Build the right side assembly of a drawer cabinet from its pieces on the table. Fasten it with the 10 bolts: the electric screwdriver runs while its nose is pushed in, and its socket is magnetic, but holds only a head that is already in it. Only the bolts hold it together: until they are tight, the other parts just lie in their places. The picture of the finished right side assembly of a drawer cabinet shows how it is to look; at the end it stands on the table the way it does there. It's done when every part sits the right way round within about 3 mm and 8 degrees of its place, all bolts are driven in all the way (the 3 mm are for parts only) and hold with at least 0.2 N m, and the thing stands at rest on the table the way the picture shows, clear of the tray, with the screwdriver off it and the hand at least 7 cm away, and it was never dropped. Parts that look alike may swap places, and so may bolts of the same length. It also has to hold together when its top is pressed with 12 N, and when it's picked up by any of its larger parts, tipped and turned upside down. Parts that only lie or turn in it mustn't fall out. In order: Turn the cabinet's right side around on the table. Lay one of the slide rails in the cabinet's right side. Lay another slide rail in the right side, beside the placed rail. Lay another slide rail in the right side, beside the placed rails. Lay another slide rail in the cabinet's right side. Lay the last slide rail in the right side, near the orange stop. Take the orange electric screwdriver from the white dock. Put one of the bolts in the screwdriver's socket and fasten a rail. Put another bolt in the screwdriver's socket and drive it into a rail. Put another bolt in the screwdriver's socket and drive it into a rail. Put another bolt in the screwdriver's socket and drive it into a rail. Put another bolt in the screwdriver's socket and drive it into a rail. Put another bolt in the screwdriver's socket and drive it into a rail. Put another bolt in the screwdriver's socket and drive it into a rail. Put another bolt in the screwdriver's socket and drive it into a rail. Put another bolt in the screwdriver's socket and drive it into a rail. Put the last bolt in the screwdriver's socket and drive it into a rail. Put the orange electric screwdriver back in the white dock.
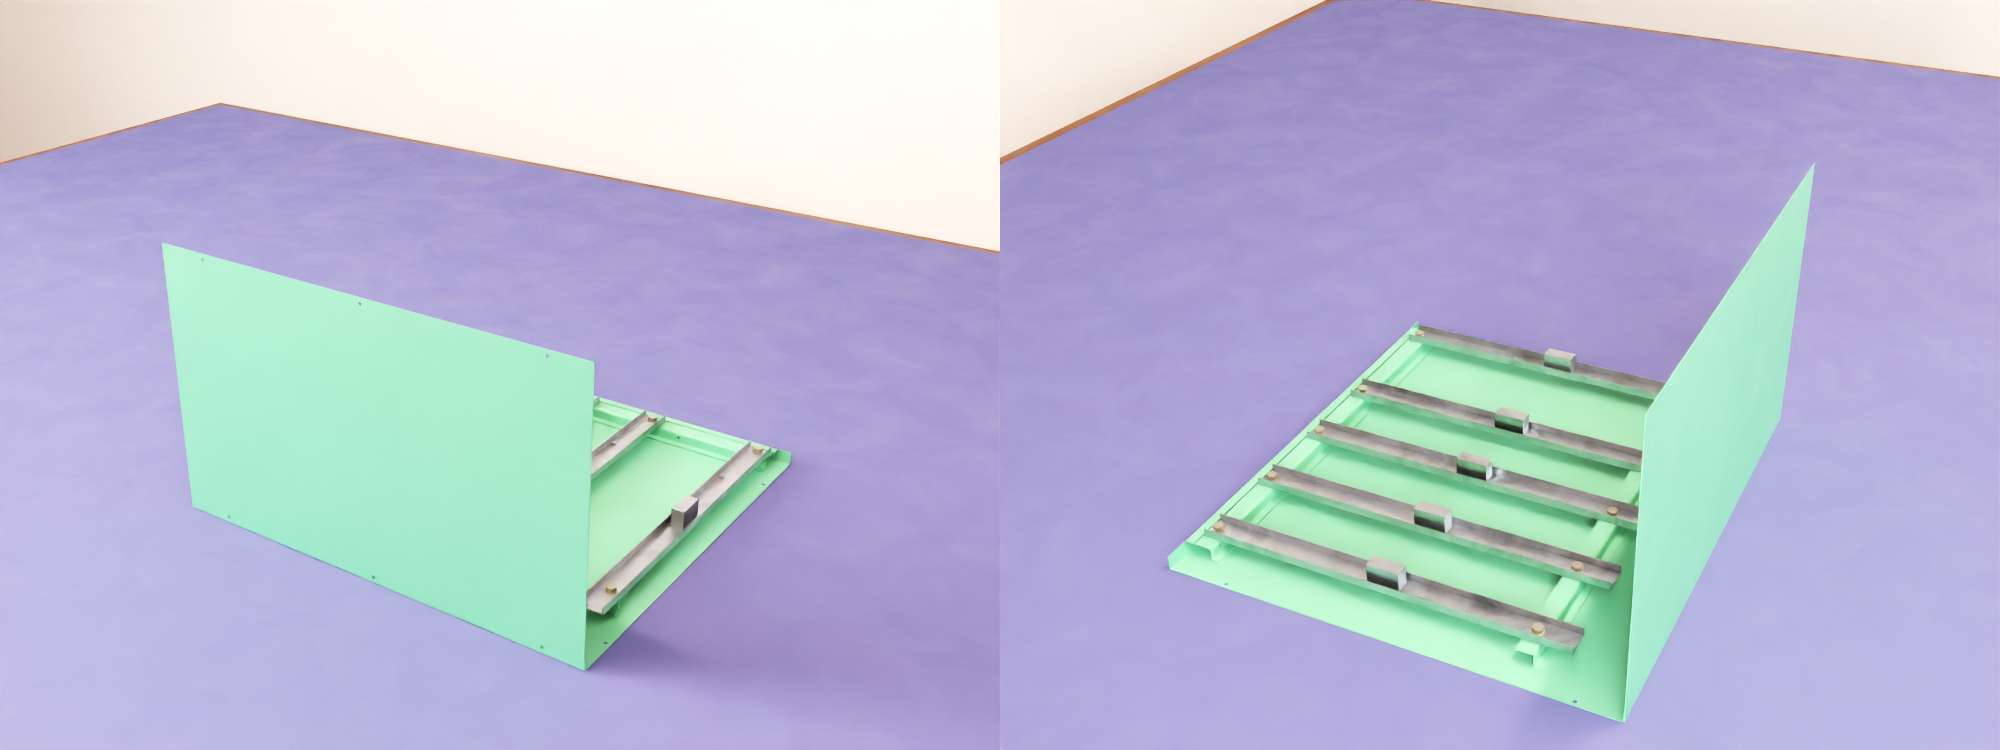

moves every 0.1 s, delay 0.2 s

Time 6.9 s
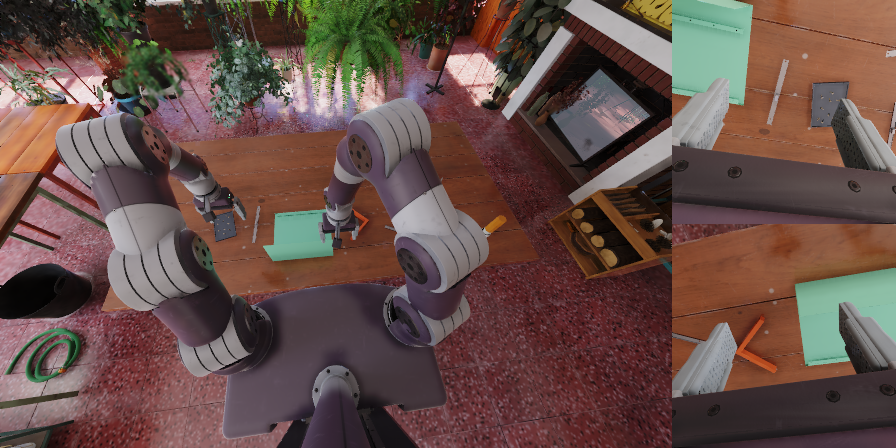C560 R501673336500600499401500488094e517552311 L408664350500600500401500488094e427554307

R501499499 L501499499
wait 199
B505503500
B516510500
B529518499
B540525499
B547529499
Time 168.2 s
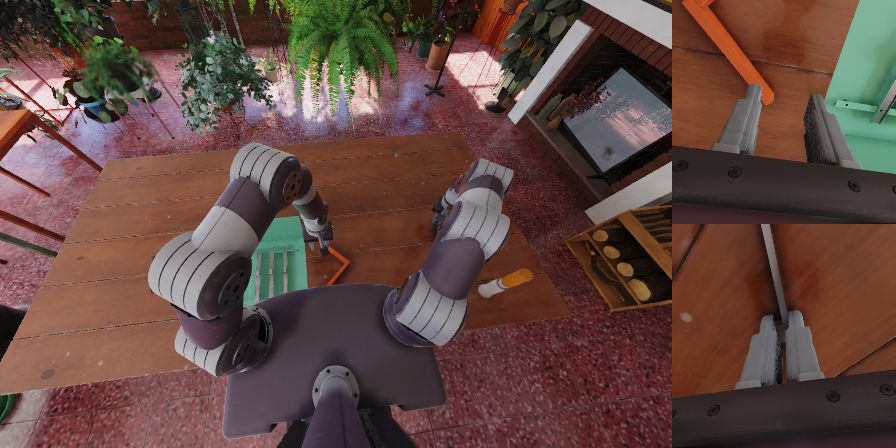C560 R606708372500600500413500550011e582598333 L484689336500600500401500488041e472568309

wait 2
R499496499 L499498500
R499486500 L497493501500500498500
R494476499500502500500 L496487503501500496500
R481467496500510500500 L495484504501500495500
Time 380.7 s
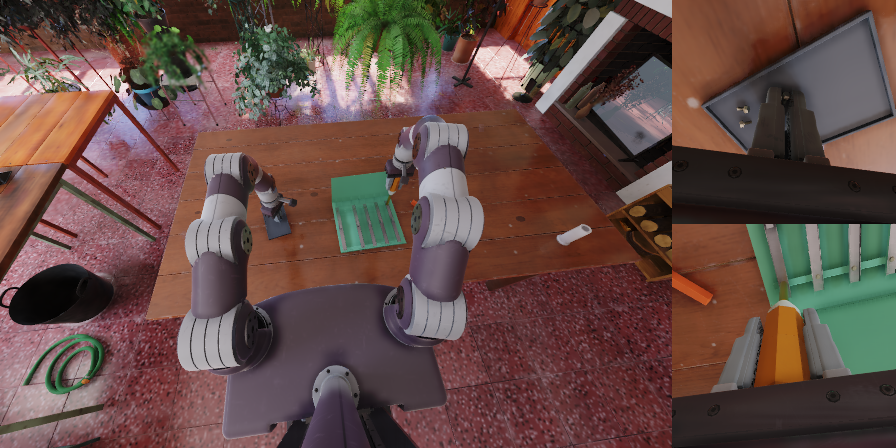C560 R555677395500600500401500488035e550578339 L437708375500600500466500406008e441594335

R500503498
hold
hold
hold
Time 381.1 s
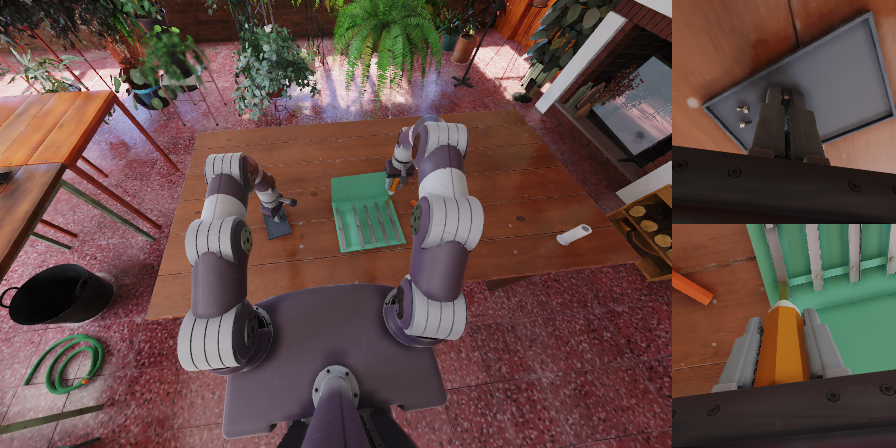C560 R555677395500600501401500488035e550578339 L437708375500600500466500406008e441594335

R500503499
hold
hold
R500503498
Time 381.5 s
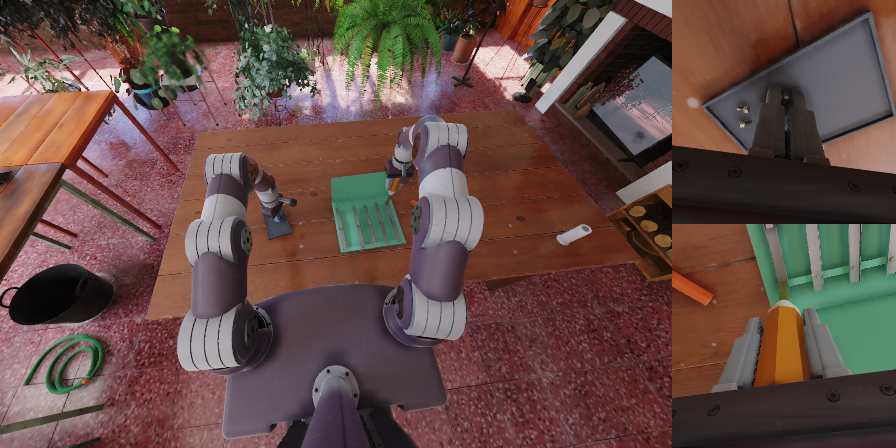C560 R555677395500600500401500488035e550579339 L437708375500600500466500406008e441594335

hold
hold
hold
hold
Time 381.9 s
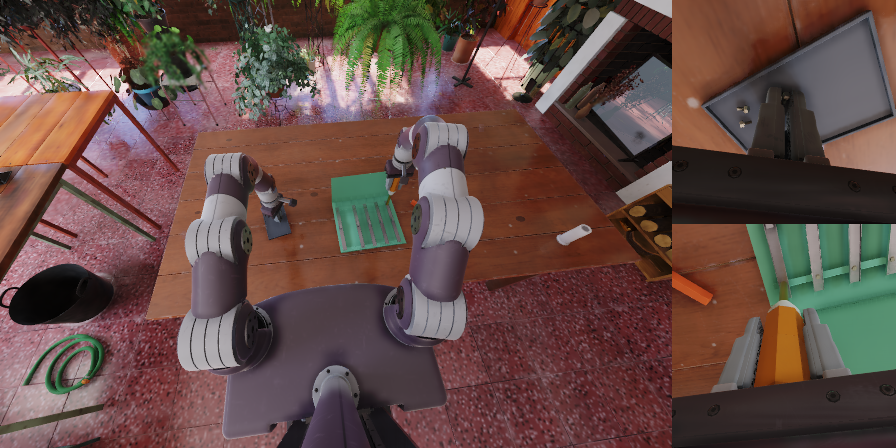C560 R555677395500600500401500489035e550578339 L437708375500600500466500406008e441594335

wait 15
R500502499 L500500499500500500492
R500499499 L500499499
R501498498501500501500 L500498499
R503499496503500503500
R505500495504500504500
R506500495505500505500
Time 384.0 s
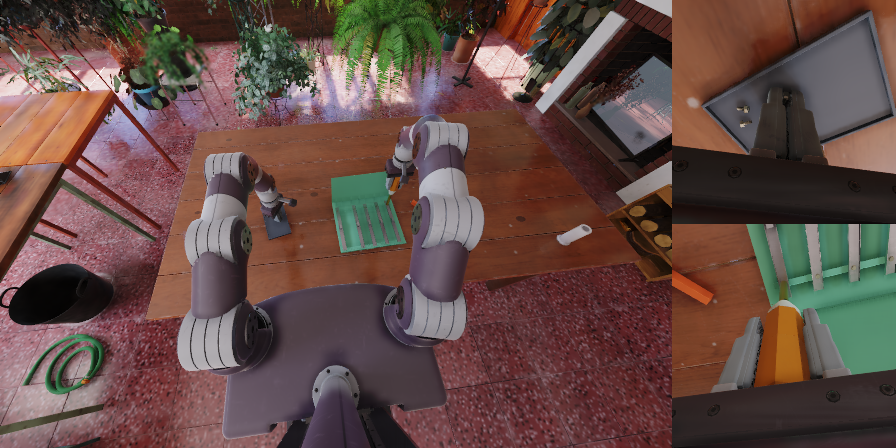C560 R556677394499600501401499488035e551577337 L437708375500600500466500406006e441594334

R506500494505500506500
R506500493505500507500 L499500499
R506501493505500507500 L502500498
R506501493505501506500 L506499496
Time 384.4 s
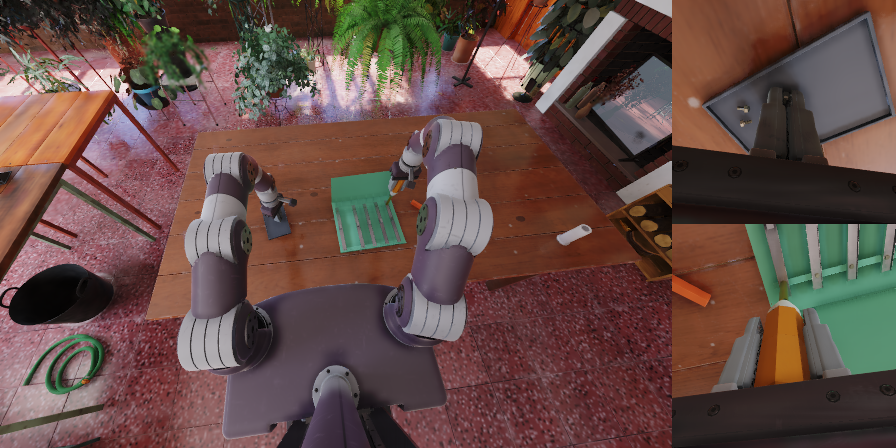C560 R558677392489599509401490488035e556574334 L437708375500600500466500406006e441594335

R507502493505501506500 L506499496
R508502493505500507500 L503499497
R508502493504500506500 L501499499500500499514
R507502494503500504500 L500499500500500500503
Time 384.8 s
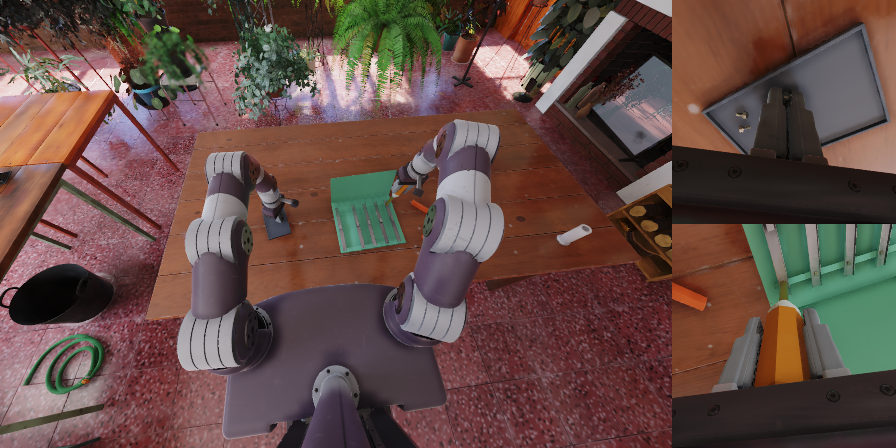C560 R561677390478596518403480487035e561574331 L439708374500600500466500406006e442593335

R505501495503500502500 L499499499500500500500
R503500495502500501500 L499499499
R502498497
R502496497500500500500
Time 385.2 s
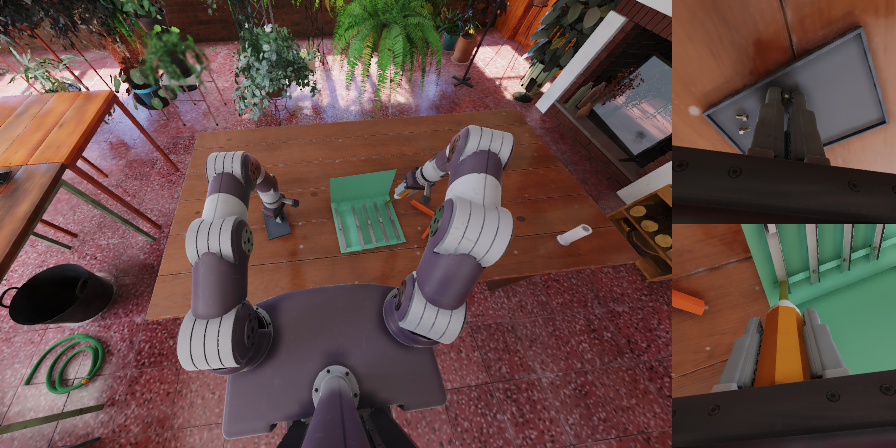C560 R563678388470592524405472485035e565574329 L439708374500600500466500406008e442593334

R501492497 L498499500
R501488498 L495499501
R500489498 L493499501
R499493499
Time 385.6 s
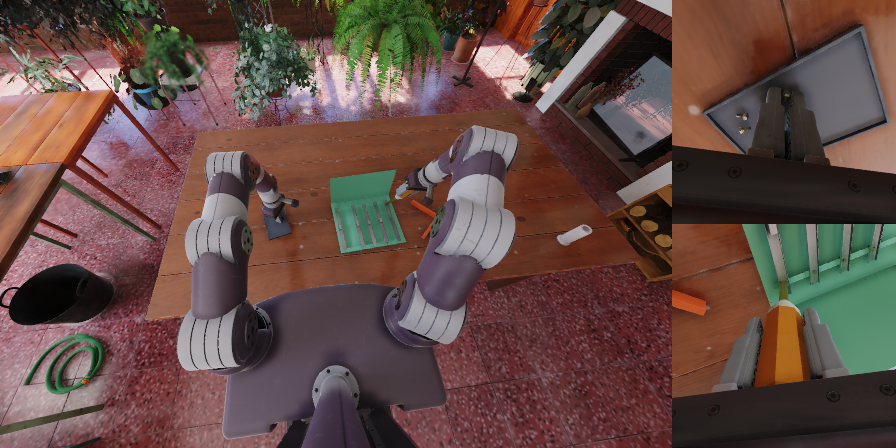C560 R564677387469592524405472485035e565573327 L438708374500600500466500406008e441593334

R499497499
hold
hold
hold
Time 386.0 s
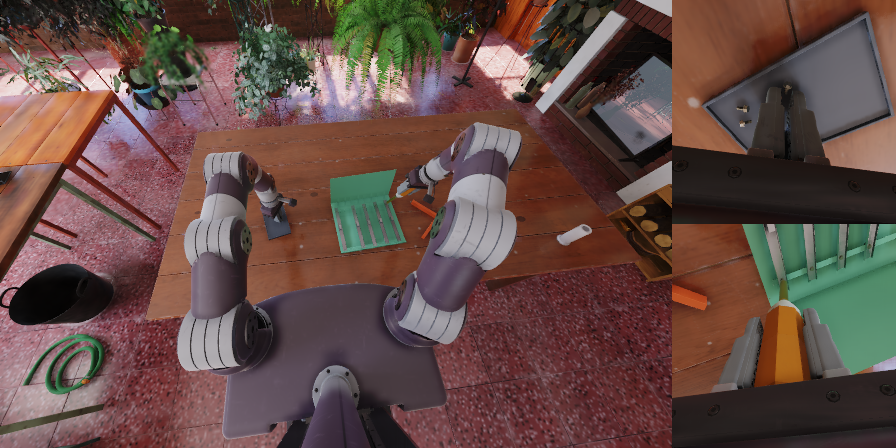C560 R564675387469592524405472485035e565572327 L437708375500600500466500406008e441594334

hold
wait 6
R498496498
R493487495 L500500499
R486478490499500502500 L501500498
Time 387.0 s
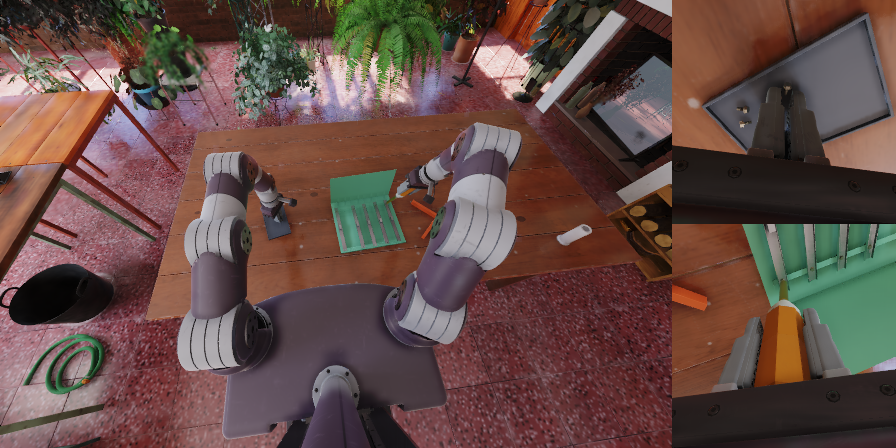C560 R564675387469592524405472485035e565572327 L437708375500600500466500406008e441594334

R473476481497499504500 L500500498
R461478473495498506500 L499500498500500500503
R455481469494498507500 L499501499500500500503
R454482468493498508500 L499500499500500500495
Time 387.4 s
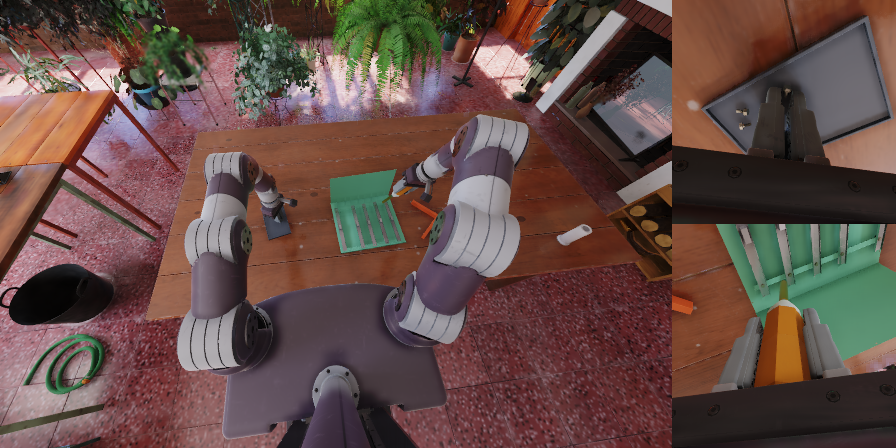C560 R551665379464591519407466485035e560563322 L437708375500600499466499406011e441594334

R454483467492497510500
R454483467492497510500 L500500499500500500495
R453484467492497510500
R453485468492497511500
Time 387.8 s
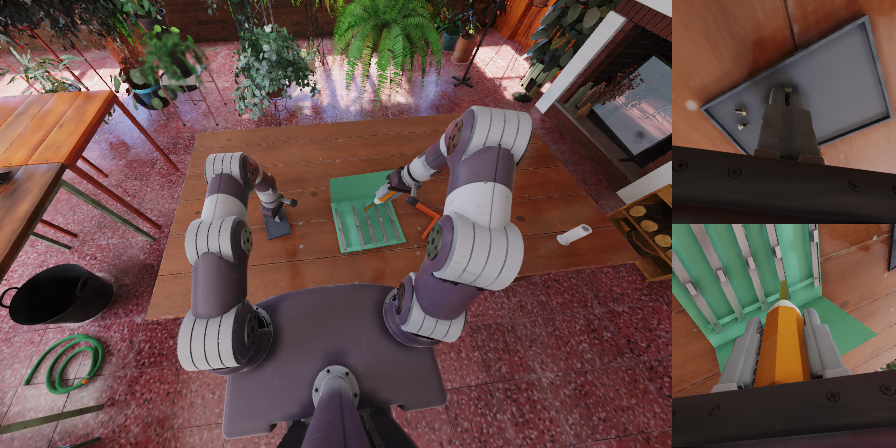C560 R535660367454588510412455486035e553556316 L437708375500600499466499406002e441594334

R454484469492498511500
R456483469493498510500
R458483470494498508500
R461485472495498507500
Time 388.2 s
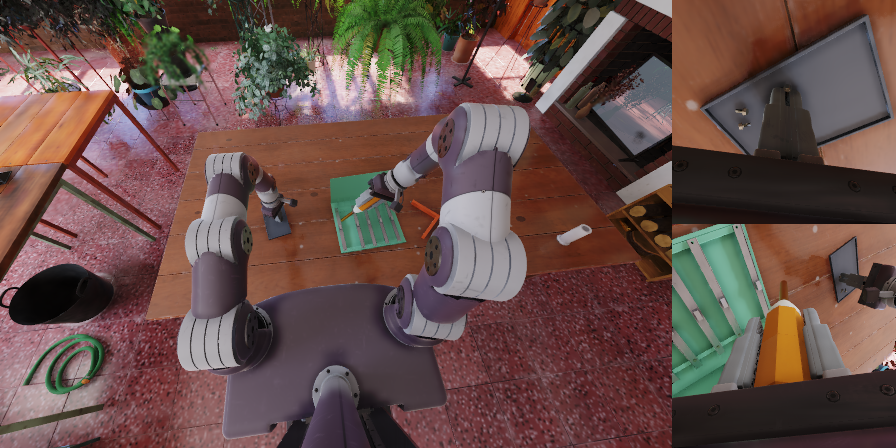C560 R516654354442582499419442489035e546552311 L437708375500600499466499406002e441594335

R468488478496498506500 L500498499
R477491484497499504500 L500496499
R488494492 L500492500
R496496496 L500488499
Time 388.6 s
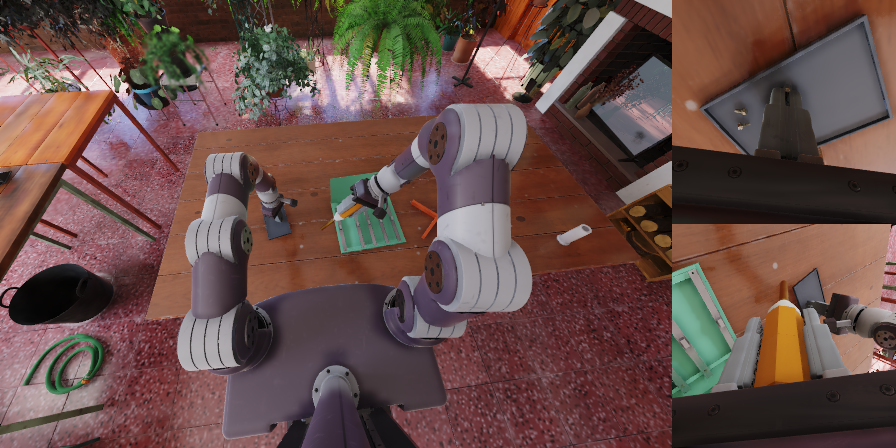C560 R503649345437577494423436491035e542549307 L438708375500600499466499406002e442594334

L500484499
L499483500
L499489499
L500496499
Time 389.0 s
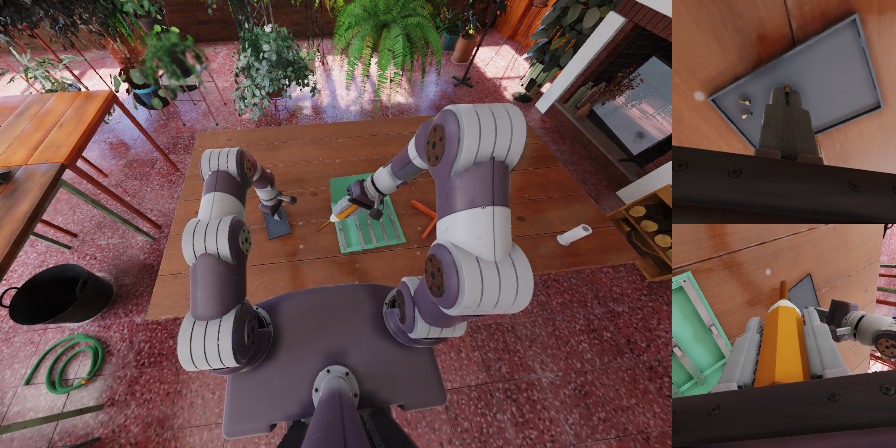C560 R502648344436577493424436491035e541549306 L437702375500600499466499406002e441589333

hold
hold
hold
hold
L503496493501498498500
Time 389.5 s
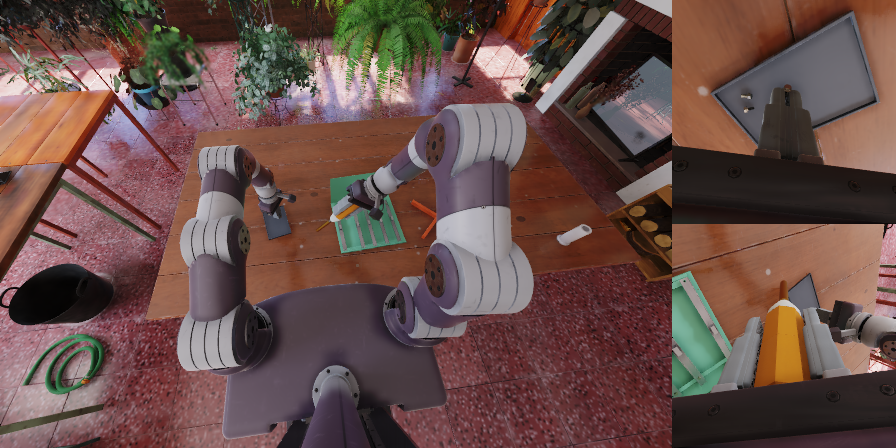C560 R502648344436577493424436491035e541549306 L437701375500600499466499406002e441588333

L509490484501495495500
L517488473501491490500
L524492465500488484500
L526495460499487480500
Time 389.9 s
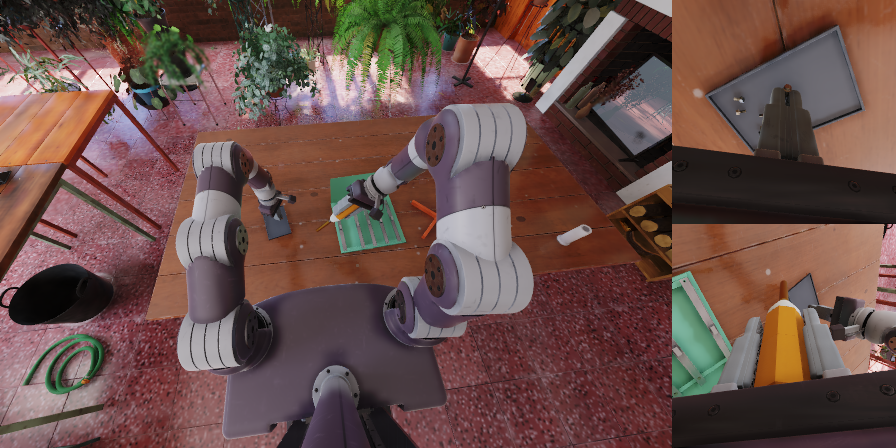C560 R502648344436577493424436491035e541549306 L441699369507600501473503404002e441582331

L525496461498487479500
L525496461498487478500
L526495461497487478500
R496504498 L527493463497487480500
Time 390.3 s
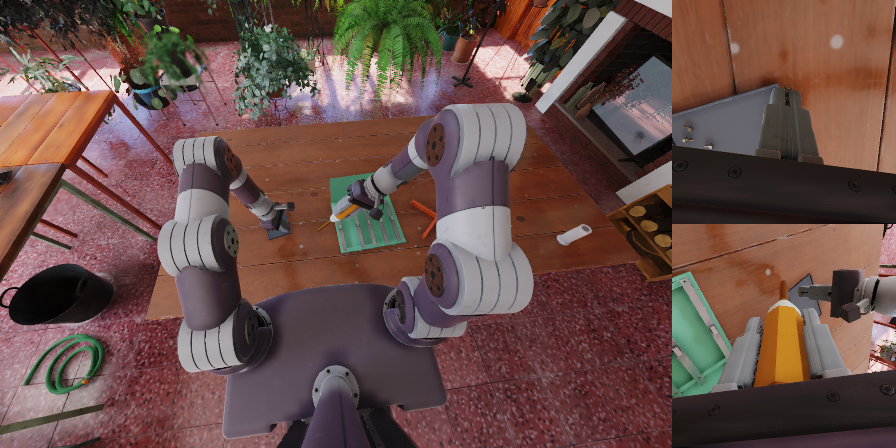C560 R502648345436577493424436491035e541549306 L452697353535594503494506400002e436578326

R489514497 L527492467496489483500
R483523497 L523491475497492488500e498499498
R480526497 L518489485498496494500
R481523497 L512490493499498497500
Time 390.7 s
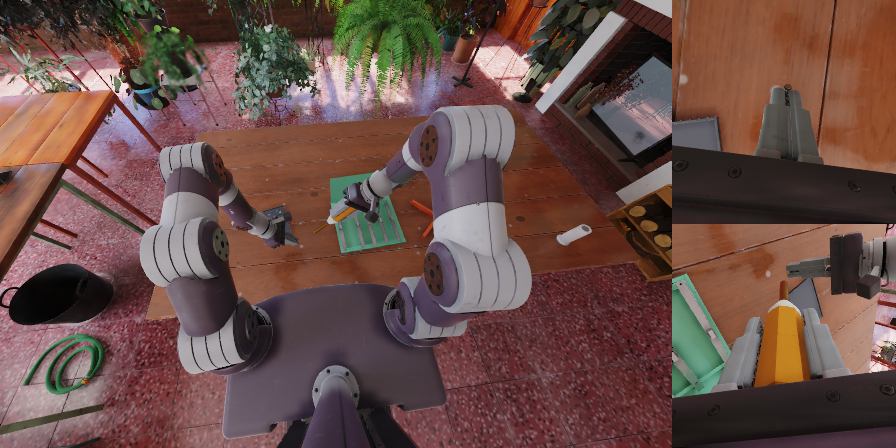C560 R497655344436577493424436491035e539553310 L463694340555584507511501401002e434578323

R486517497
R492509497
R497502498
hold
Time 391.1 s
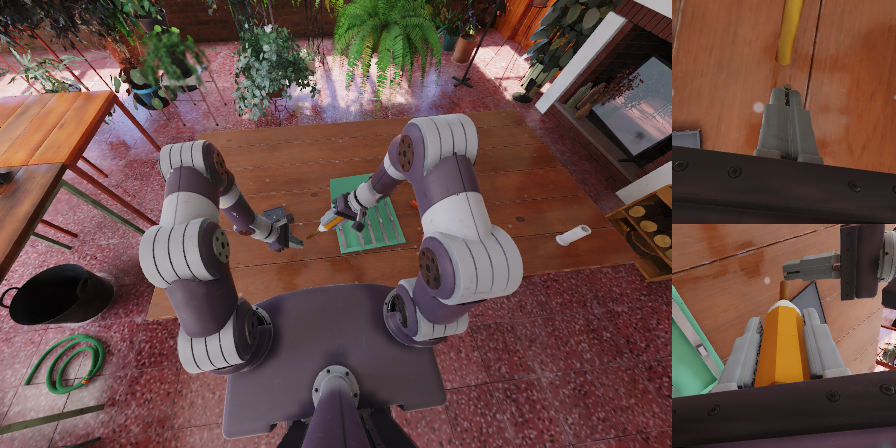C560 R491663343436577493424436491035e535558314 L466692338557582507513500401002e435577322

L501499499
R500499499
hold
hold
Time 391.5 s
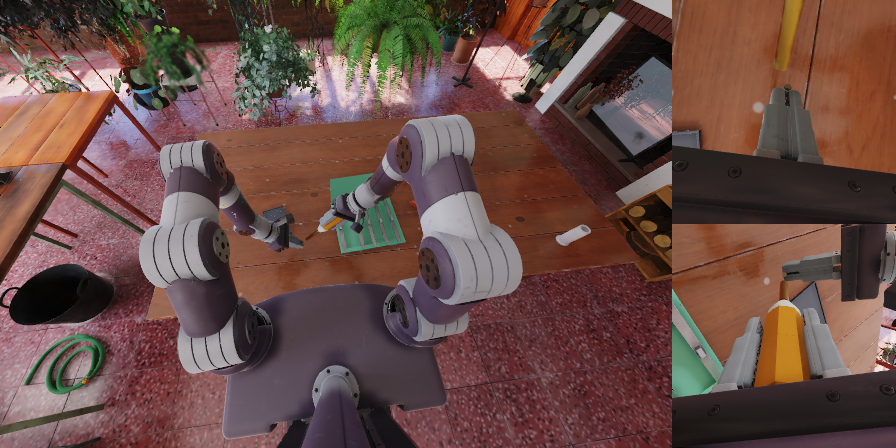C560 R491663343436577493424436491035e534558314 L466692338557582507513500401002e435577322

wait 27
R500498498
R498499493
R496501490
R496502492500499501500
R497502496 L500498499
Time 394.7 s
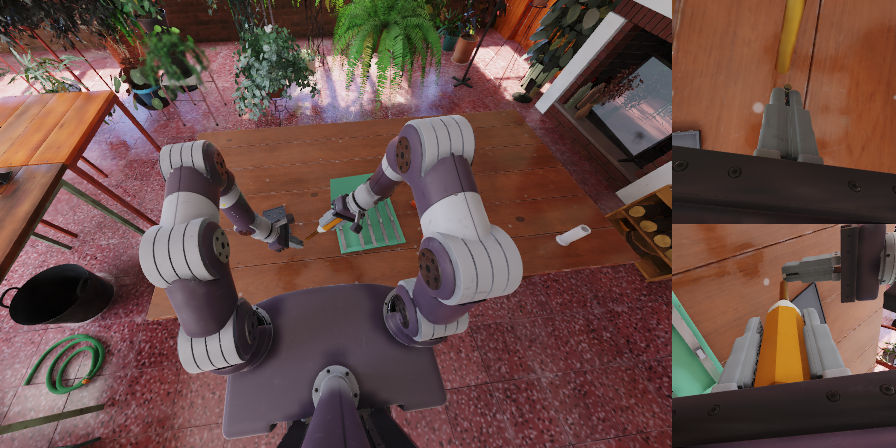C560 R490664341436577493424436491035e534558313 L466692338557582507513499401002e435577322

R498502499
R498502499
R498501498
R498501498
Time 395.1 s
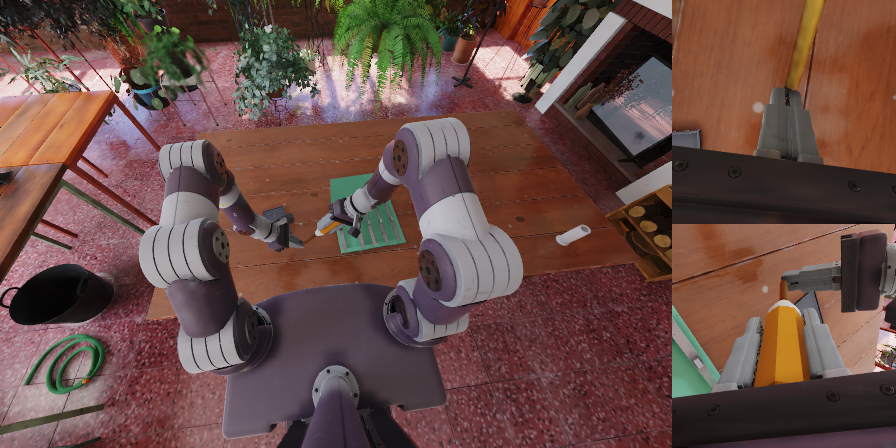C560 R488665340436576492424435491035e533560314 L466692338557582507513500401002e435576322

R497502498
R497503499
R497503499
R498502498
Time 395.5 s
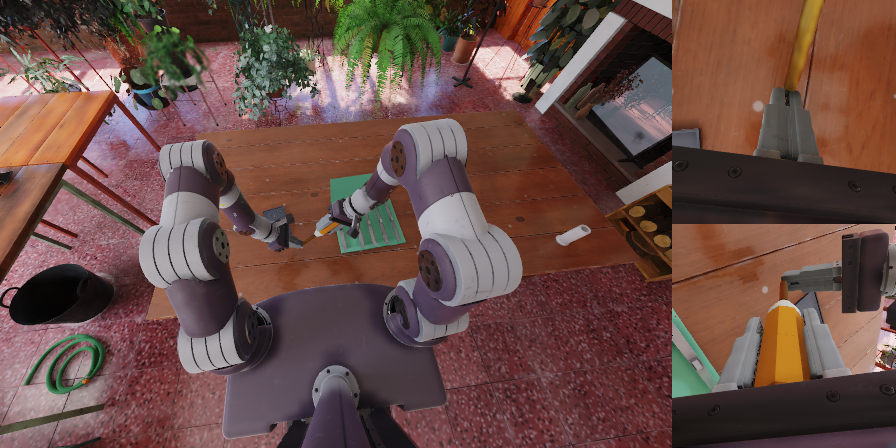C560 R487666340436576492424435491035e532560314 L466692338556583507513499401002e435576322

hold
hold
R499500498
R500499498
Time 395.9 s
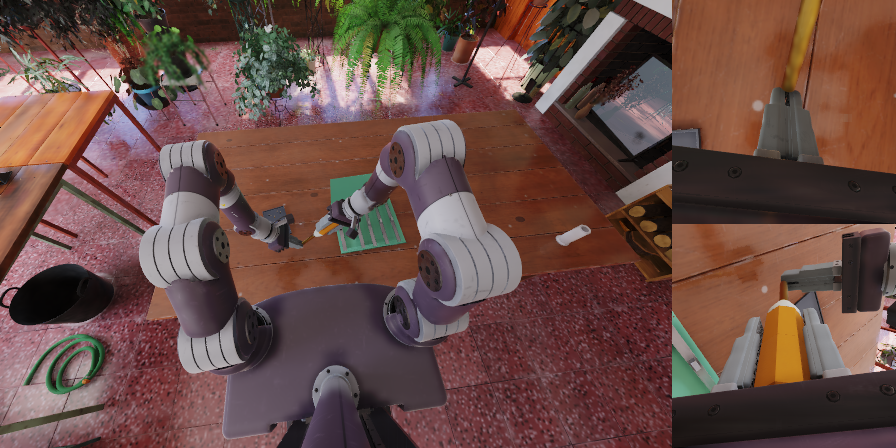C560 R487667340436577493424436490035e532560314 L466692338556583506512499401002e435576322

R501498498
R501497498
hold
L500499500500500500500
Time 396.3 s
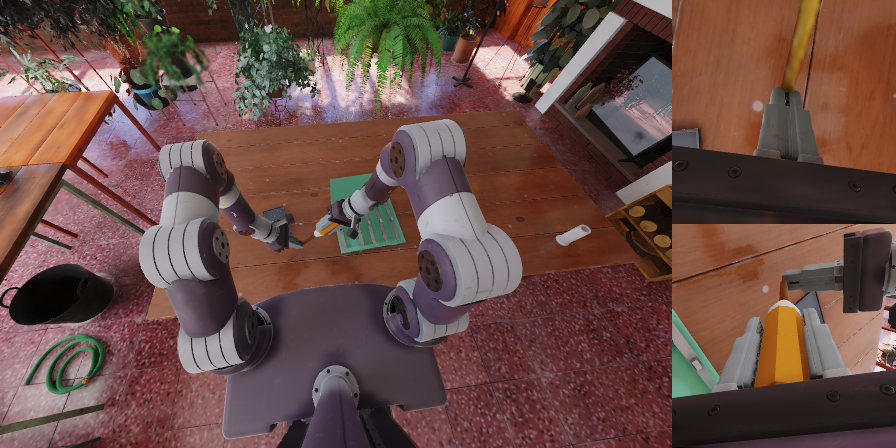C560 R488666340436577493424436491035e533560314 L466692338556582507512499401002e435576322

hold
hold
hold
hold
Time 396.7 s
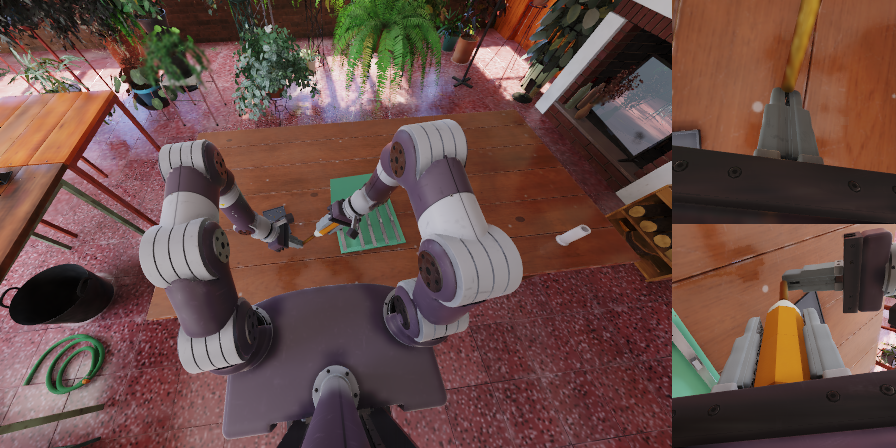C560 R488666340436577494424436491035e533560314 L466692338557582506512499401002e435576322

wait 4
L501500500500500500514
L501500500500500500508
hold
hold
R501498499500500500500 L500500499501500500500
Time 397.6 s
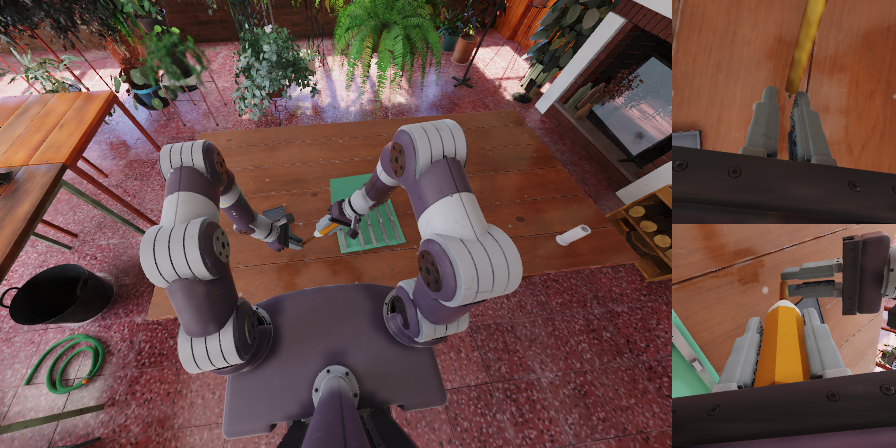C560 R488666340436576493424435491035e533560314 L466692338557582506512499401009e435577323

R507493500500500499500 L493506502503503502500
R514489500500500497500 L484512507505508504540
R517491500501500492500 L477510516510518508540
R517496500502500487500 L473506524515528513540
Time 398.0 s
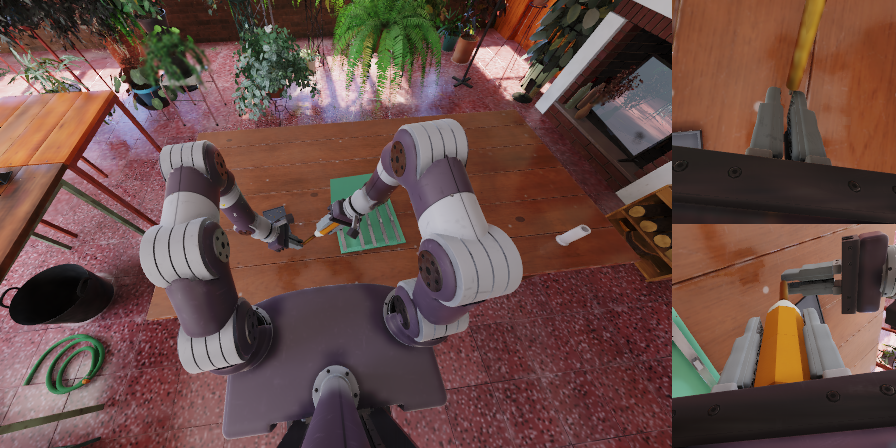C560 R490665340437577493423436491035e534558313 L464694339555583507509502400012e433579323

R516500500502500484500 L471502530516535518521
R516503500502500482500 L471500533515539521500
R515504500502500480500 L471498534513541523500
R514503500502500480500 L471497535511541523500
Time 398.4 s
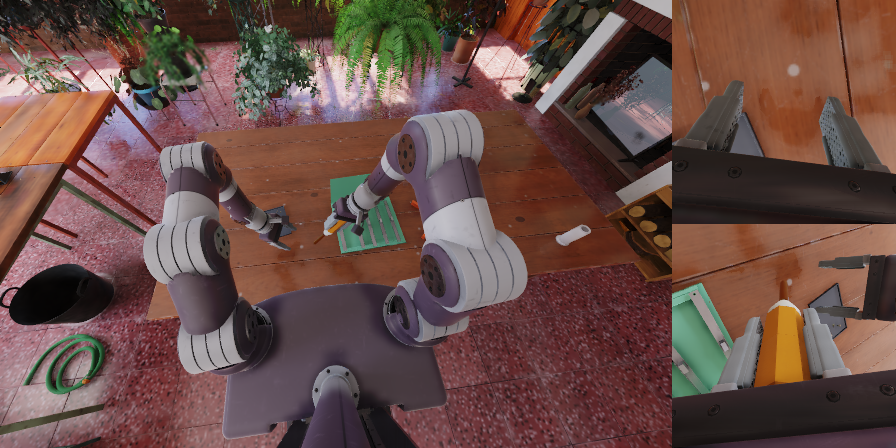C560 R497664341453588495412453490035e532552310 L452697350540592503464519408070e434578326

R514503500502500480500 L471496535507542521500
R515504500503500481500 L472496534504541519500
R514506500503500483500 L478497527502533514500
R512506499502500486500 L485497519501524509500
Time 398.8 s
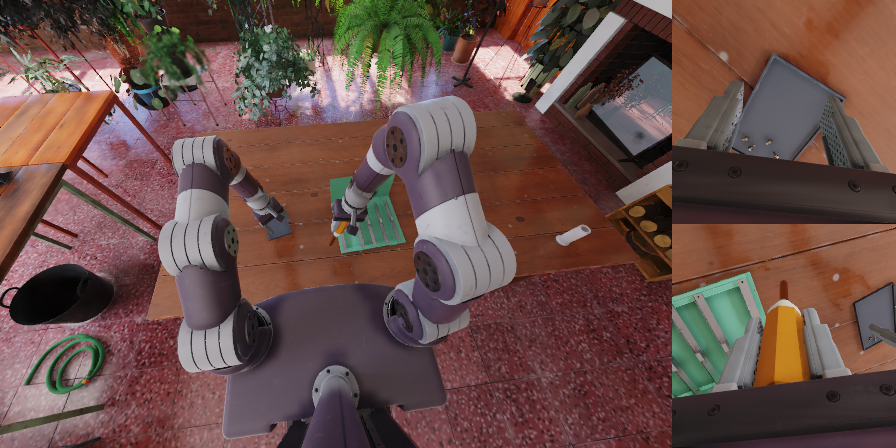C560 R503666341481598497403481488035e526549310 L439696365512599500414510450070e438580329

R509507499501500490500 L492497510501513505500
R506508499501500495500 L498498503501505502500
R503505499
hold
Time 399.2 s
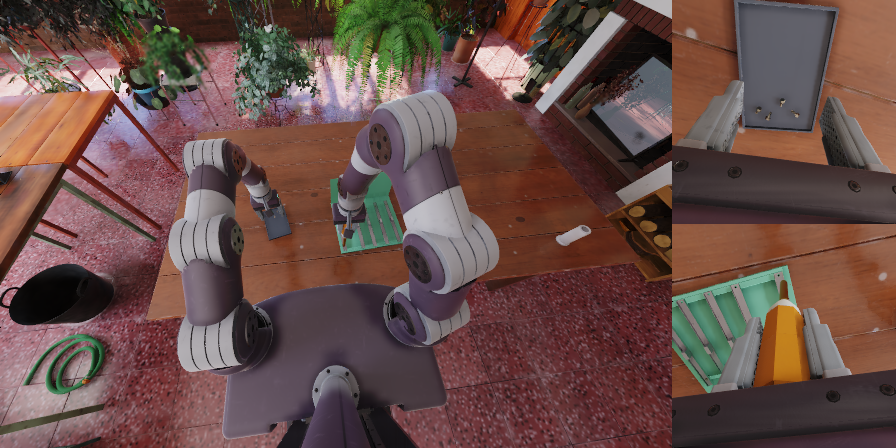C560 R508670341499600500401499488035e522551312 L434695372501600500403501477070e439582330

hold
hold
L500499499
hold
hold
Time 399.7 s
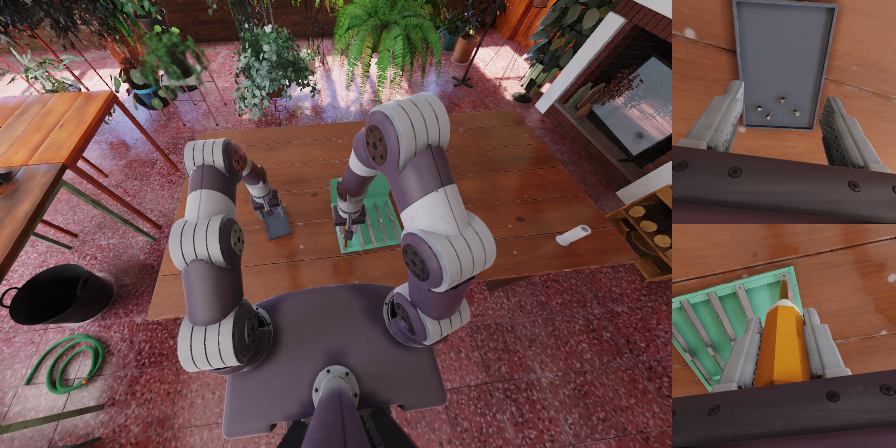C560 R508671341499600500401499488035e522551312 L434695372500600500402500478070e439582330

hold
hold
hold
hold
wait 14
